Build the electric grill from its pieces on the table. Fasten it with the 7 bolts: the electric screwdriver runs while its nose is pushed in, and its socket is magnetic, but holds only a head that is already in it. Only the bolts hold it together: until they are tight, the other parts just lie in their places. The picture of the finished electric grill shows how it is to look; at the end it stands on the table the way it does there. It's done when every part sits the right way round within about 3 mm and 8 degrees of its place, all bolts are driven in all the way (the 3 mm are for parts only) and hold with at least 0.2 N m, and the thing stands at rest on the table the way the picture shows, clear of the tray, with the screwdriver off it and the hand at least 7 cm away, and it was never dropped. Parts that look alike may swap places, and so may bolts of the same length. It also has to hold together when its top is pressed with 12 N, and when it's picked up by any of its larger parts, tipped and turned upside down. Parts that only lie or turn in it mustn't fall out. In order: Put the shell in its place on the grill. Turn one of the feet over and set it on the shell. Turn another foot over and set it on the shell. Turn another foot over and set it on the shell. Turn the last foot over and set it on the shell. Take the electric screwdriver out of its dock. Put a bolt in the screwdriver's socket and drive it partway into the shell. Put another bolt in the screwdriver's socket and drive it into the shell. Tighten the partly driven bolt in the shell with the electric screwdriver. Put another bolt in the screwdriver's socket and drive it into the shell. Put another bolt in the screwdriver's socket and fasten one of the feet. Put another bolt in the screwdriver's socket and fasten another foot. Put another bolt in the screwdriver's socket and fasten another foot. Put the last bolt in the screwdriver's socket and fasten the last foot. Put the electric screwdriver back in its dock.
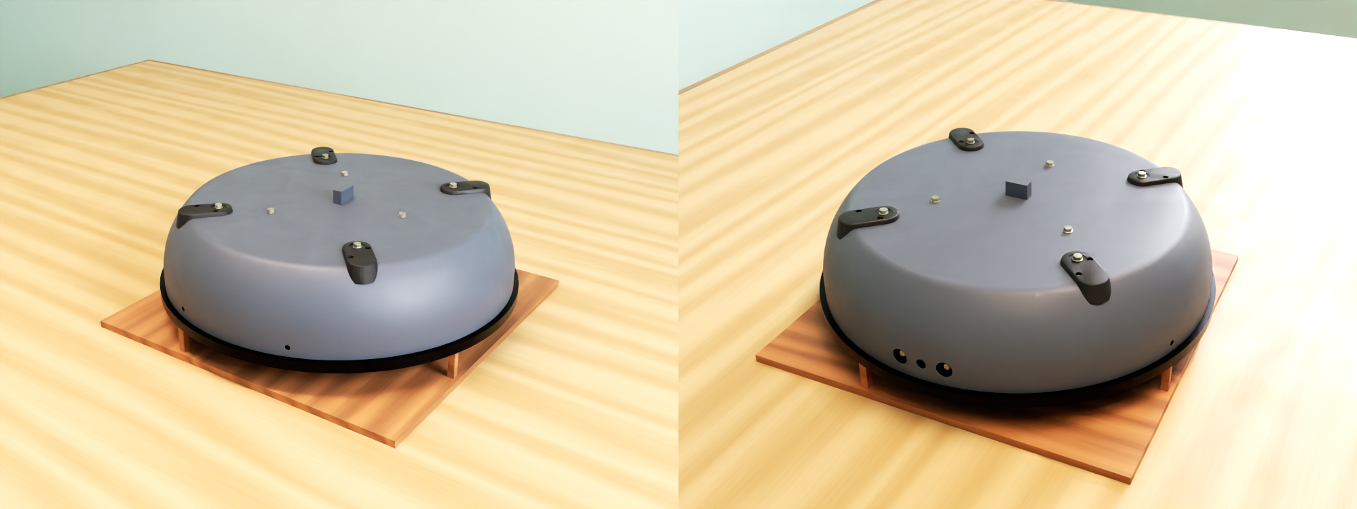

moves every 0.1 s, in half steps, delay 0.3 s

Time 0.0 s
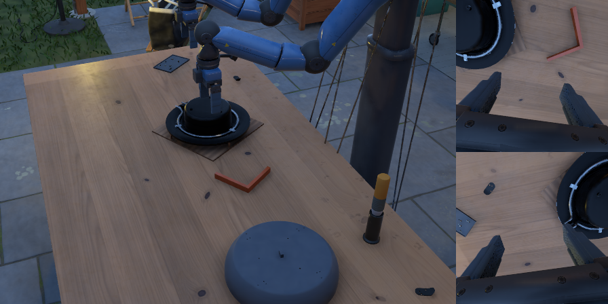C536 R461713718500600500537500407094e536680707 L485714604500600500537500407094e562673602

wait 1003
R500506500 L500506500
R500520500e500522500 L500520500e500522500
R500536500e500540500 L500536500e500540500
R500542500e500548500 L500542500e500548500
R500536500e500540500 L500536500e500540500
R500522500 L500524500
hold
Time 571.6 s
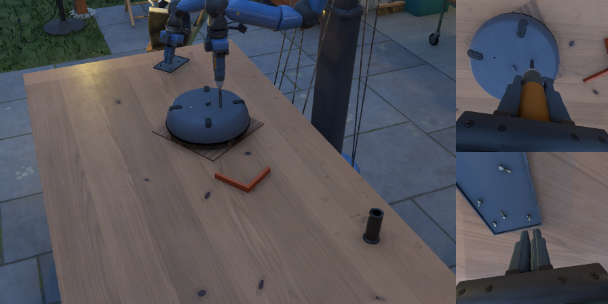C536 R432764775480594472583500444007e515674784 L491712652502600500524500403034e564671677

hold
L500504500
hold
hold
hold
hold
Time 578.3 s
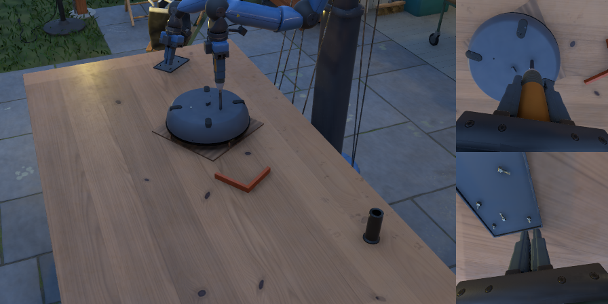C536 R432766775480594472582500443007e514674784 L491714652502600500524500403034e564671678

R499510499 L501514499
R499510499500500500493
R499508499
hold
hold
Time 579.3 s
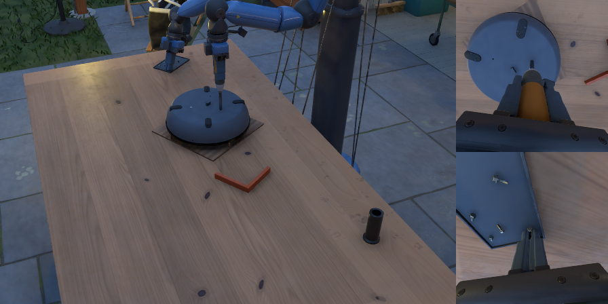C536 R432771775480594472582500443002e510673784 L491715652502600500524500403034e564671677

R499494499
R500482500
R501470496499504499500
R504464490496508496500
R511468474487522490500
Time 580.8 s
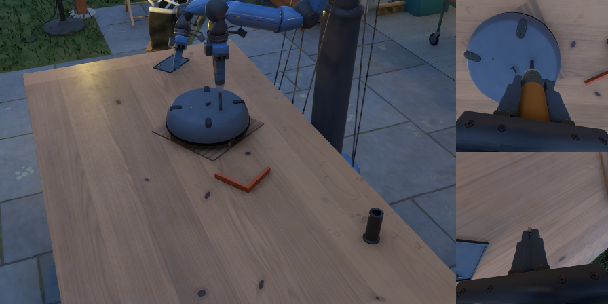C536 R444759752483584448513450415002e527677781 L491715652502600500524500403034e564671678

R530488443472546457500
R527488443475544457500
R529492444475542454500
R529492444475542451500
R530490446476540449500
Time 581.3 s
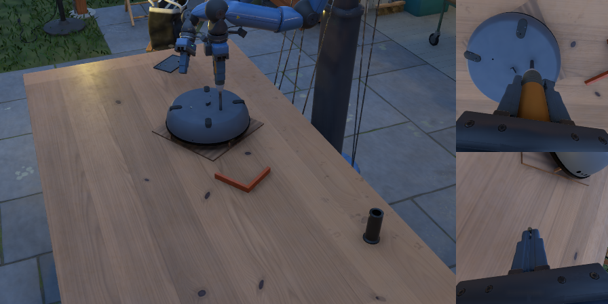C536 R452757738487575435459436435002e530677780 L491715652502600500524500403034e564671678

R530488446478538451500
R529490444478538448500
R529490447479536447500
R527488451481532448500
R523488461484526456500
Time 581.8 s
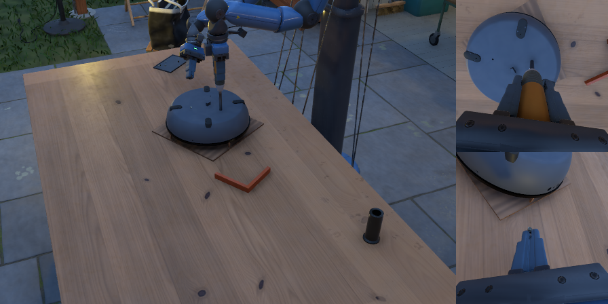C536 R461754721491563423411460477002e534678779 L491715652502600500524500403034e564671678

R516492471488520466500
R510496484494512480500
hold
hold
hold
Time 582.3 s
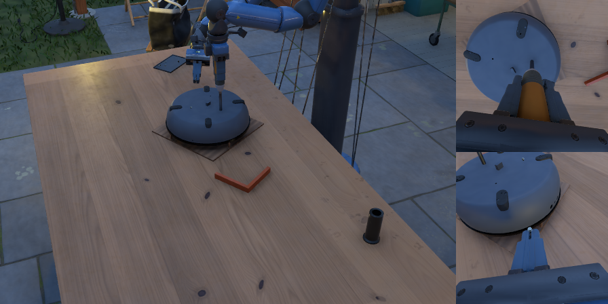C536 R467752711495554416400496504002e534678779 L491715652502600500526500403034e564671678

hold
hold
hold
hold
L500502500
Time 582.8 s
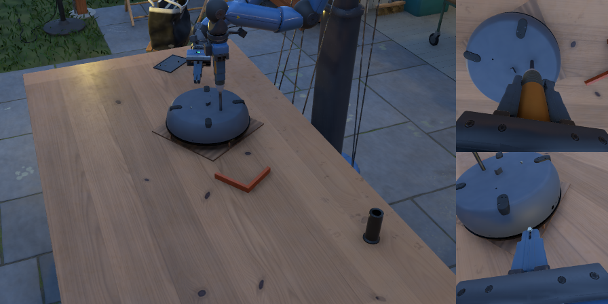C536 R467752710495554416400499506002e535678779 L491715652502600500525500403034e564671678

L500494500
L497484503
L492478506
L486472509
L485474513
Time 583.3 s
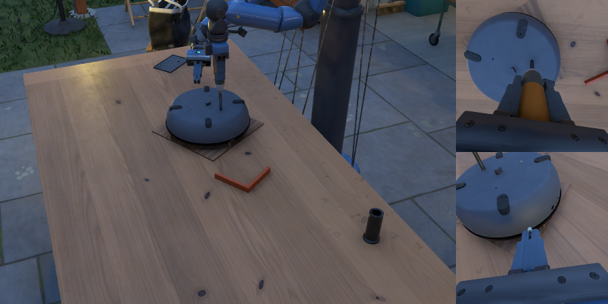C536 R467752710495554416400499506002e535678779 L491715652502600500524500403034e564671678

L483480512
L492490506
hold
hold
hold
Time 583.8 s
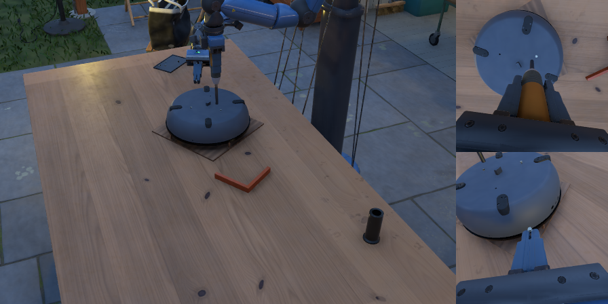C536 R467752710495554416400499506002e535678779 L487709654502600500524500403034e560669677

hold
hold
hold
hold
hold
hold
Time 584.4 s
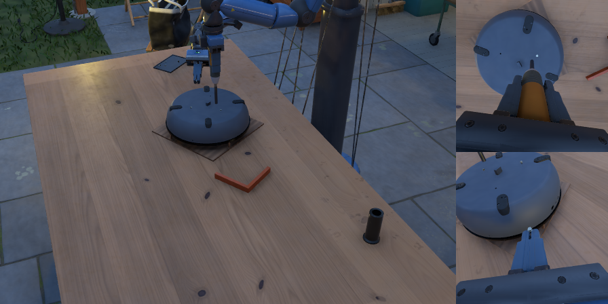C536 R467752710495554416400499506002e535678779 L487709654501600500524500403034e560669677

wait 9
L497498500
L486498500
L469496501
L445496500
L429496498
R500500500499500499500 L428494497
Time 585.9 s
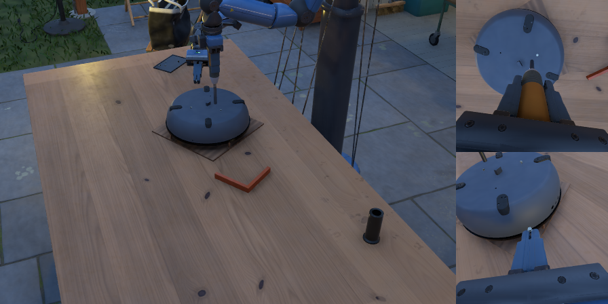C536 R467752710495554416400499506002e535678779 L485709654502600500524500403034e557668677

L436492497
L453492499
L473494502
L490496502
L499496499
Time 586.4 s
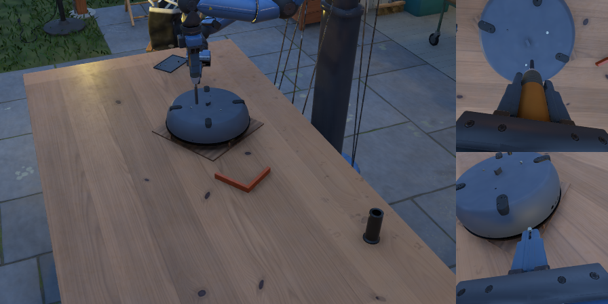C536 R467752710495553416400500506002e534678779 L467709654502600500524500403034e542658674

L501496499
hold
hold
hold
hold
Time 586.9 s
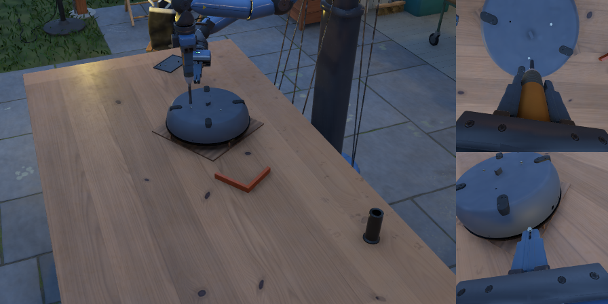C536 R467752710495553416400500506002e535678779 L465708654501600500524500403034e541657674

hold
hold
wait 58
L500504506
L502514513
L502516513
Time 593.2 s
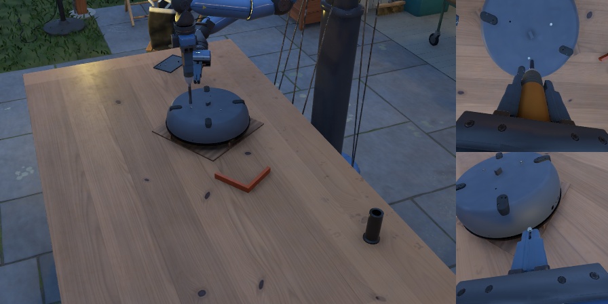C536 R467752710495553416400500506002e535678779 L465709654502600500524500403034e541657674

L500514508
L499510504
L500506503
L500504503
L501504501
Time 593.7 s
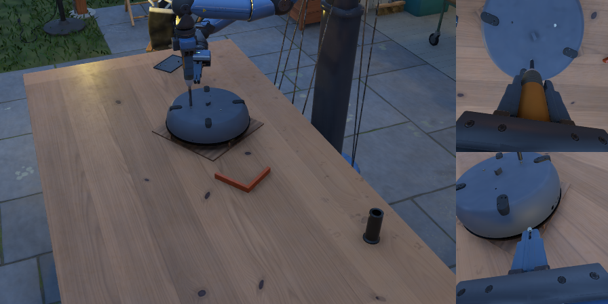C536 R467752710495553416400500506002e535678779 L465713656502600500524500403034e541658675

L501506501
L501506501
L500512500
L500514500
L500512500
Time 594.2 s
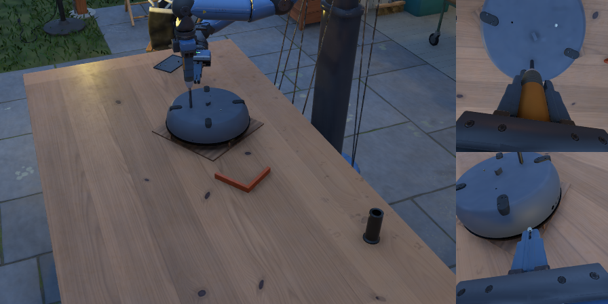C536 R467752710495553416400500506002e534678779 L465714656501600500524500403034e541658675

hold
hold
hold
hold
hold
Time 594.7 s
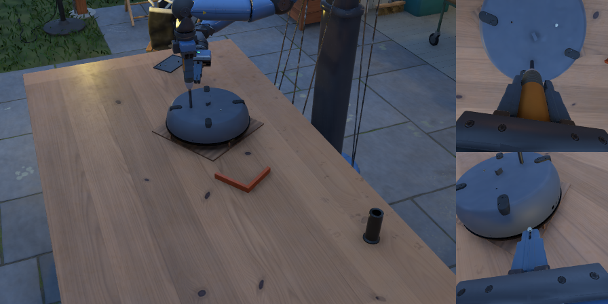C536 R467752710495553415400500506002e534678779 L465715656502600500524500403034e541657675

hold
hold
hold
hold
hold
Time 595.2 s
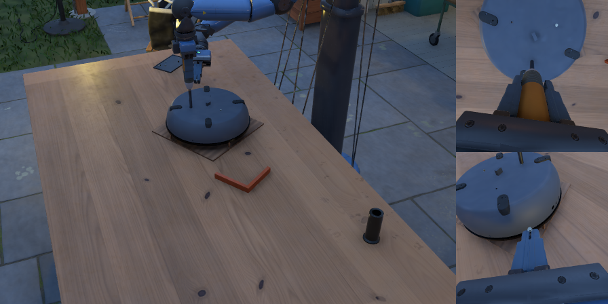C536 R467752710495553415400500506002e534678779 L465715656502600500524500403034e541657675

hold
hold
hold
hold
hold
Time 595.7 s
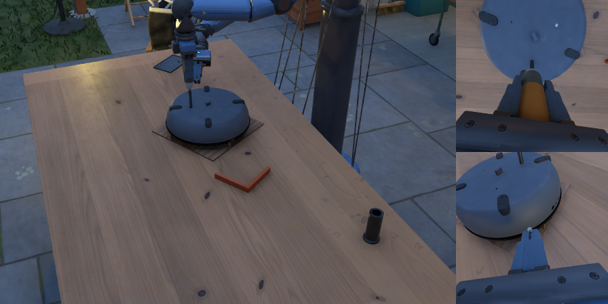C536 R467752710495553415400500506002e534678779 L465715656502600500524500403034e541657675

hold
hold
hold
hold
hold
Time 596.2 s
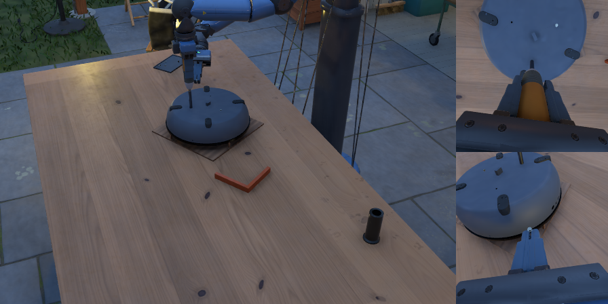C536 R467752710495553415400500506002e534678779 L465715656502600500524500403034e541657675

hold
hold
hold
hold
hold
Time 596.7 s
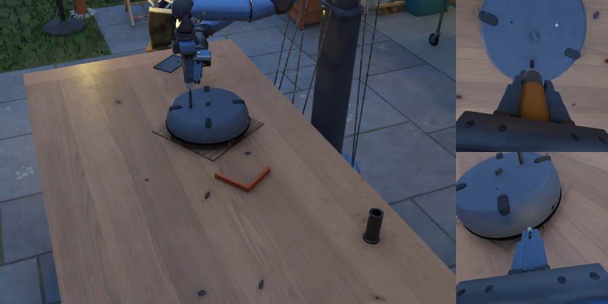C536 R467752710495553415400500506002e534678779 L465715656502600500524500403034e541657675

hold
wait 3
L500504500
L500496500
L500486500
L500480506
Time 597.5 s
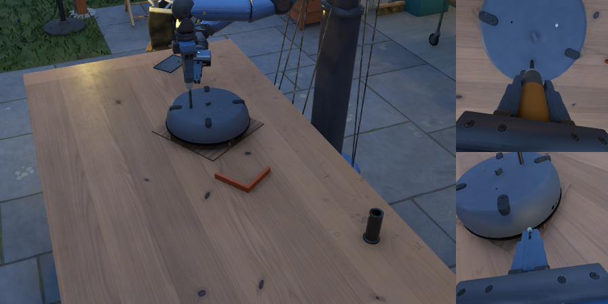C536 R467752710495553415400500506002e534678779 L465715656502600500524500403034e541657675

L497472511
L499474516
L499478516
L499488510
hold
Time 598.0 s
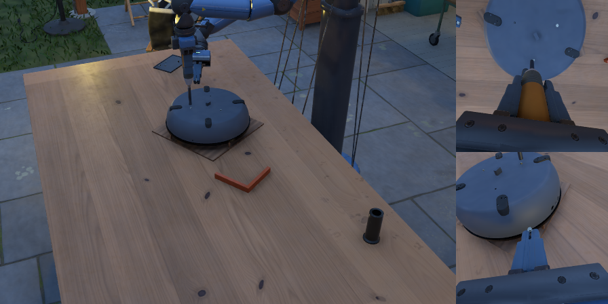C536 R467752710495553416400500506002e535678779 L464710658501600500524500403034e541658676

hold
hold
hold
hold
hold
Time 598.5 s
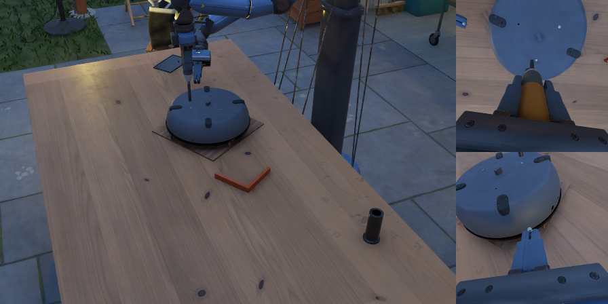C536 R467752710495553416400500506002e535678779 L464709659502600500524500403034e541657676

hold
hold
hold
hold
hold
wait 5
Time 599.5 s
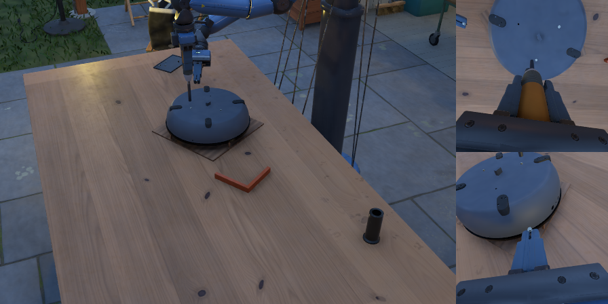C536 R467752710495553416400500506002e535678779 L464709659502600500524500403034e541657676

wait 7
L501494504500502500500
R500498500503500500500 L502492521500506500500
L502490544500512500500
L503488569500520500500
L504488588500524500500
L505492599500526500500
L505496602500528500500
L505500602500530500500
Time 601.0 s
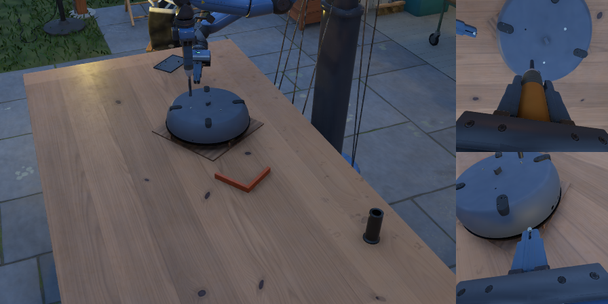C536 R467752710495554416400500506002e535678779 L464707671502600500513500401034e542659683

L503500598500528500500
L502506588500526500500
L501510574501522499500
L502506552503516500500
L502502532501510501500
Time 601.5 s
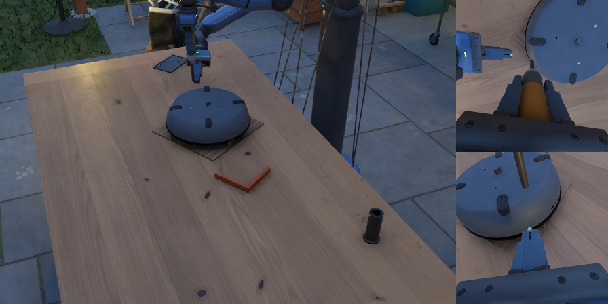C536 R467752710495554416400500506002e535678779 L465708698501600499486499401034e543660694

L502500516
hold
hold
L501498499
hold
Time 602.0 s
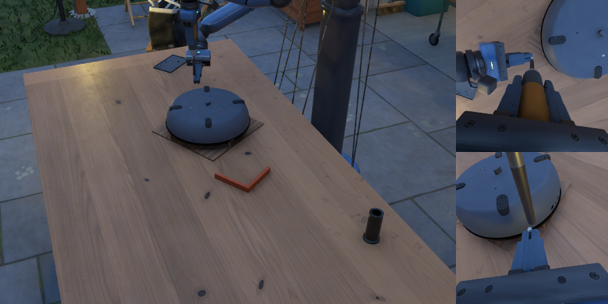C536 R467752710495554416400500506002e535678779 L465710709501600500475500403034e543660697

hold
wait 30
R500498500
R496490501
R492484500
R494486500
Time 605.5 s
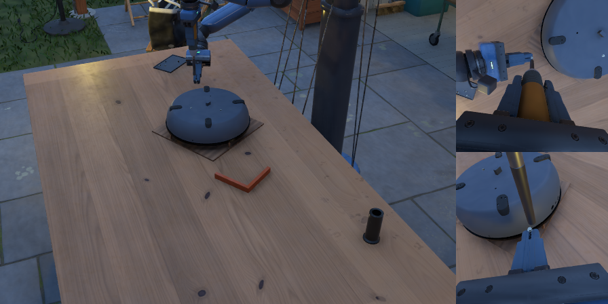C536 R467752710495554416400500506002e535678779 L465710709501600500475500403034e543660697

R497486500
R501488501
R501492501
R500494500
R501494499
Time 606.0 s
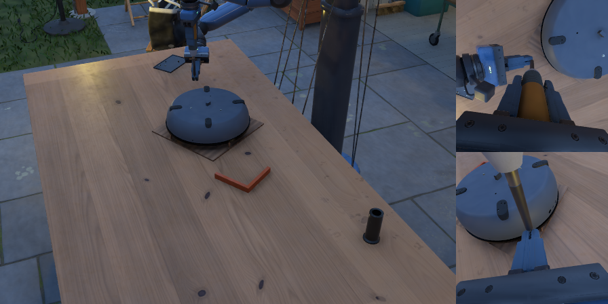C536 R466748710495554416400500506002e536678779 L465710709501600500475500403034e543660697

hold
hold
L501498501
hold
hold
hold
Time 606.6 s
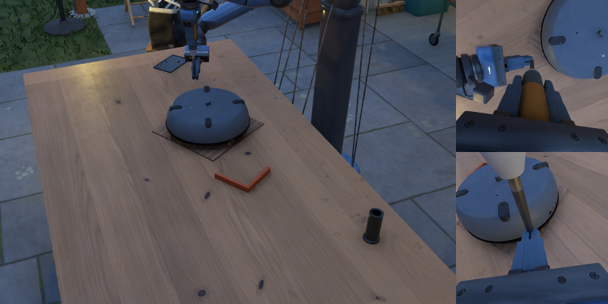C536 R466747710495554416400500506002e536678780 L465709709502600500475500403034e543660697

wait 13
R500500500500500500515
R500500500500500500508
hold
hold
hold
hold
